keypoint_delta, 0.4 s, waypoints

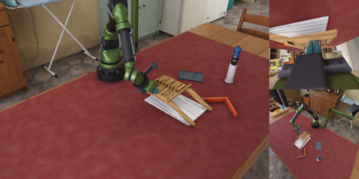R 98 672 942, 49 71 50, -72 0 69, 6. Camera 771, 0 58 82, 100 -1 0

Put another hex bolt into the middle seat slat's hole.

R500504500496501504504501496
